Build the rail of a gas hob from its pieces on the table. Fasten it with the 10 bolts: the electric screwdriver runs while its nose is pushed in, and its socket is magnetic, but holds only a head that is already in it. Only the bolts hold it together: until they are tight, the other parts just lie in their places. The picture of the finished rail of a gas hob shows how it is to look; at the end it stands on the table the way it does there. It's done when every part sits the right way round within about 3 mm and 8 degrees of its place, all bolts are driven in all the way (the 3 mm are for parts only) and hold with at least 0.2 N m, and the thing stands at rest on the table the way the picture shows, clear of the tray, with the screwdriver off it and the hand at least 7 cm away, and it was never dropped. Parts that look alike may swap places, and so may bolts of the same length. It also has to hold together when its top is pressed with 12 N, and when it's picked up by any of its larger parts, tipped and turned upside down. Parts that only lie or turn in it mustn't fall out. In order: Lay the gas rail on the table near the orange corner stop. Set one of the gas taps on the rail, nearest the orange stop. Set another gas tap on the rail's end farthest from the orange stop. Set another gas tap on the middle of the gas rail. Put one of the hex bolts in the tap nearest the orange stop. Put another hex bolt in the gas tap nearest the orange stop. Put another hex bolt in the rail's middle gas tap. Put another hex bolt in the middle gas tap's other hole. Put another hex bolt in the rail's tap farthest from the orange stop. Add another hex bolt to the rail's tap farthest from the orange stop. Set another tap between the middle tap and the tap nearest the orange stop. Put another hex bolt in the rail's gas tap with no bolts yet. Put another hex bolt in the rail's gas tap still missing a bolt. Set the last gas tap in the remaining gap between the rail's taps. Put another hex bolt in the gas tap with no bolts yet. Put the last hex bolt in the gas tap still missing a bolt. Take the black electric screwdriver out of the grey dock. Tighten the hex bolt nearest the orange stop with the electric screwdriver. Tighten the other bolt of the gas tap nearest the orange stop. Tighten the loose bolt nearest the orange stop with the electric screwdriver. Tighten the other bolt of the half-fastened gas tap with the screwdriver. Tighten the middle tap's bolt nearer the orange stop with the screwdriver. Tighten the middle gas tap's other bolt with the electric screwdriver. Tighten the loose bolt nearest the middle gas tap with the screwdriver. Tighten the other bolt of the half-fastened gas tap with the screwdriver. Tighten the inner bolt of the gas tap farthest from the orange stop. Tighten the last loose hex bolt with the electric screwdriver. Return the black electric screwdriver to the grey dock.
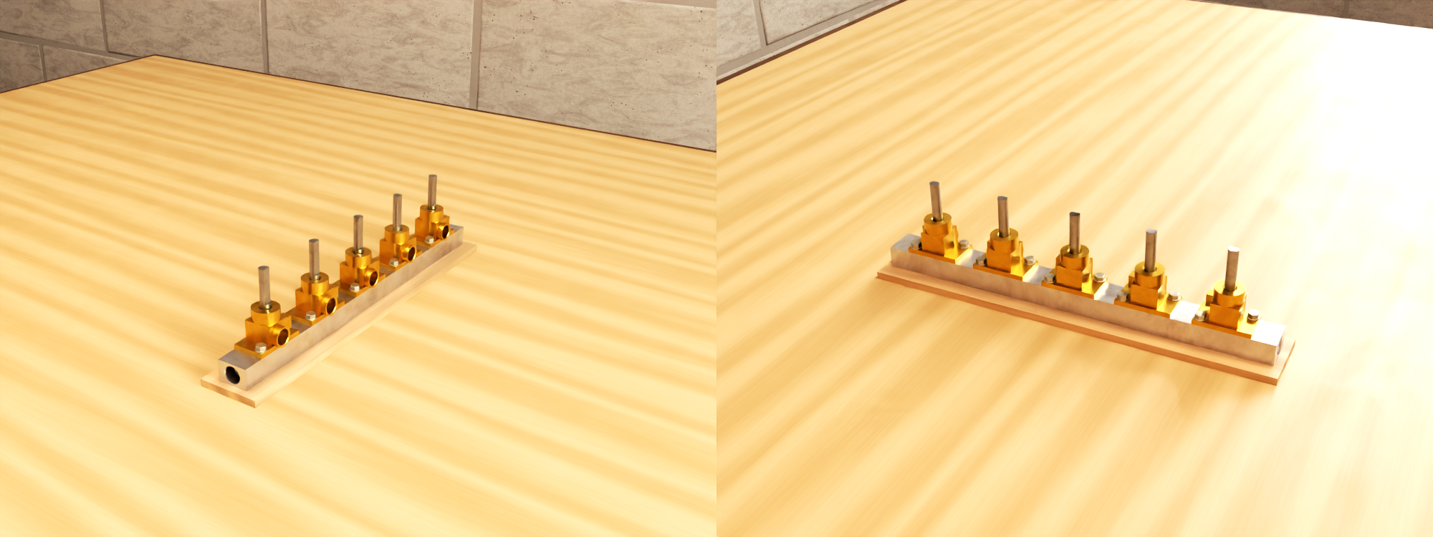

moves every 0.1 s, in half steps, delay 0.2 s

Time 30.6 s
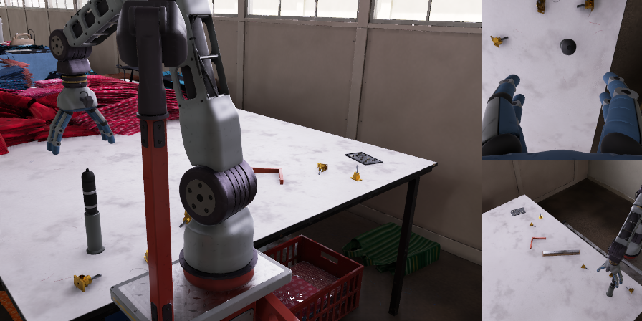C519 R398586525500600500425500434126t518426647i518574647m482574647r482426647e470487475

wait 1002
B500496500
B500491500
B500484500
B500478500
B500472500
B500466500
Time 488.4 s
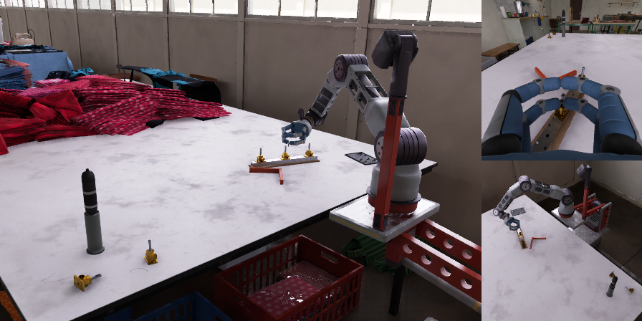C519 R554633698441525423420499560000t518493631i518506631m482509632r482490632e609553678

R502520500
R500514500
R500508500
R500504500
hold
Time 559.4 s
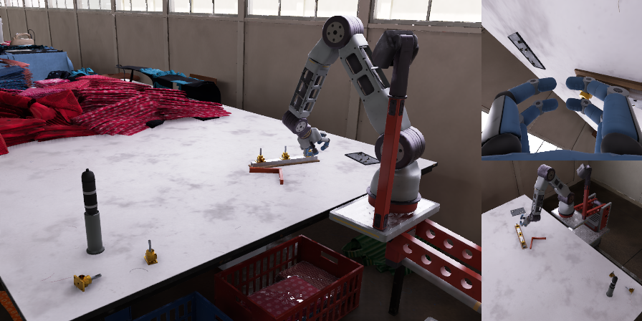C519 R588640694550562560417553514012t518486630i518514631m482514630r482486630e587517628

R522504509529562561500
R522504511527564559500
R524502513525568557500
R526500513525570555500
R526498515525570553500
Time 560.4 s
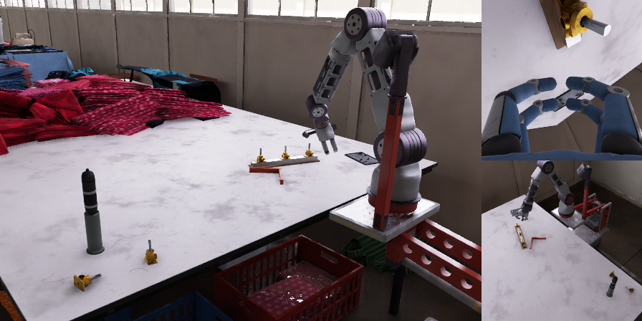C519 R601642700536584541498456590012t518486630i518514631m482514630r482486630e605511630

R544498515515580542500
R544498515513580540500
R546498515513582538500
R550500511511584536500
R552502509507584534500
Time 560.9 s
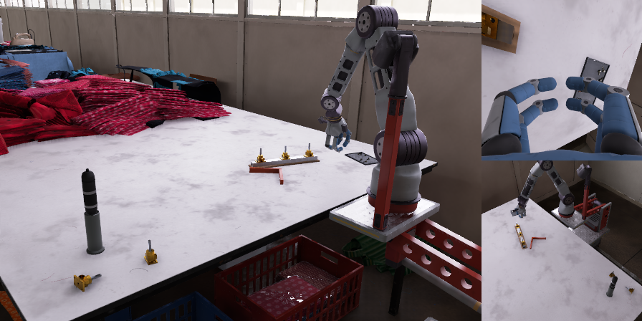C519 R612641704527591530574460555012t518486630i518514631m482514630r482486630e615509632

R554502507507584530500
R556504505505586528500
R556506503503588528500
R558508503501588526500
R560508503501588522500
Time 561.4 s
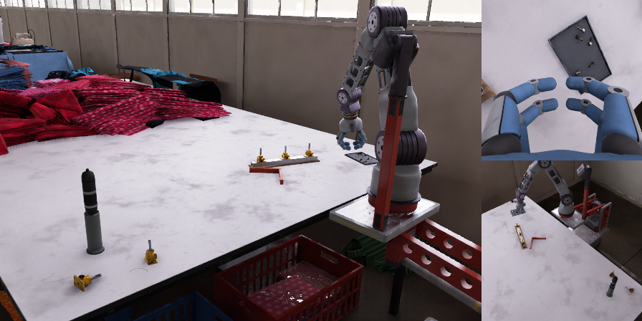C519 R627642706518597518597486480012t518486630i518514631m482514630r482486630e624509634

R562510499498588520500
R560516497496586518500
R552524495494580514500
R536532495494568510500
R520536496496554506500
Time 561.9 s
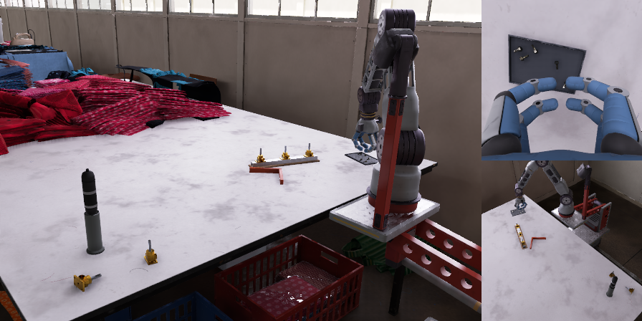C519 R643646705508600506552501415012t518486630i518514631m482514630r482486630e634511639

R510532496496536504500
R504524498498520502500
R500516500
R498510498
R500506498
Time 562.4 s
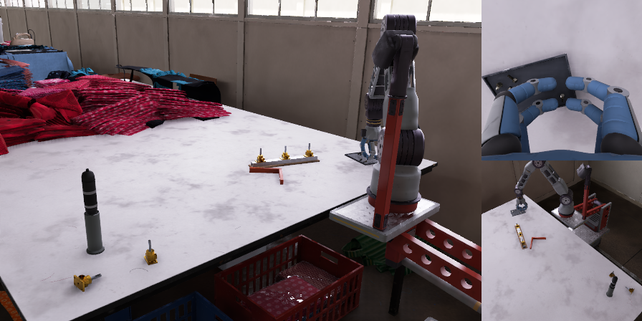C519 R647653704504600501517500402012t518486630i518514631m482514630r482486630e639515646

R500504500
hold
hold
hold
hold
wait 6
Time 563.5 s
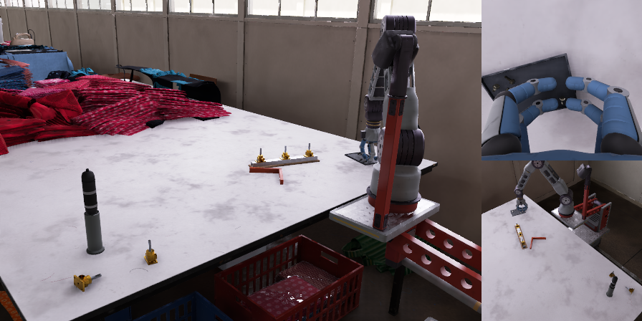C519 R646655704504600501518500402012t518486630i518514631m482514630r482486630e639516647

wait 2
R500502500
R500508498
R502512498
R502512500
R500508500
R500504500
hold
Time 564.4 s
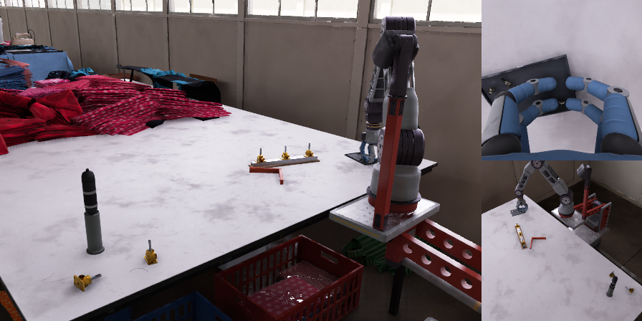C519 R647657704504600501518500402012t518486630i518514631m482514630r482486630e639517648

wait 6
Rt500503500i500497500m500497500r500503500
Rt500506500i500495500m500495500r500505500
Ri500495500
Rt500504500i500495500m500495500r500505500
Rt500503500i500495500m500498500r500502500
Rt500503501i500495500m500500499r500500499
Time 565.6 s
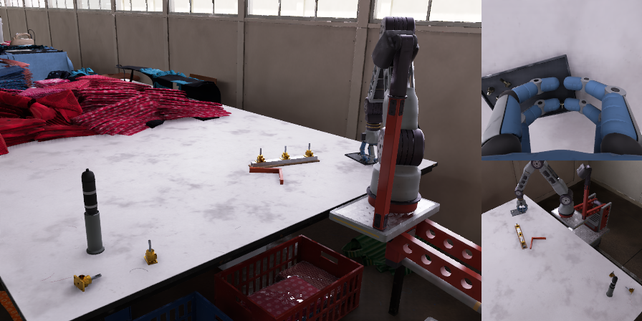C519 R647657704504600501518500402004t518490630i518510631m482510631r482490631e639517649

R500498500t500504500m500500499r500500499
R500492500t500500499i500498498m500497498r500503498
R500484500
R500480500t500500499i500497498m500495499r500505499
R500480500
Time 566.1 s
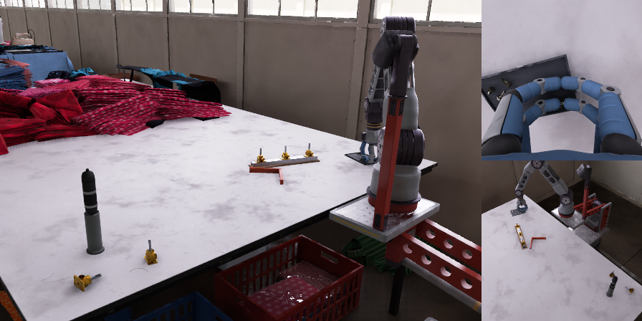C519 R647656704504600501518500402000t518493631i518506632m482510631r482490631e639517648

R500488500
hold
hold
hold
hold
hold
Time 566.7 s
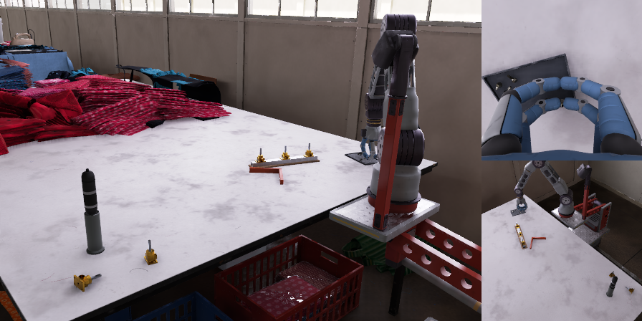C519 R647653704504600501518500402000t518492631i518506631m482510632r482490632e639515646

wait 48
R494498502498494502500
R488496504496488504500
R480496508496482506500
R476496511494476508500
R474496513492472508500
R474496513492468510500
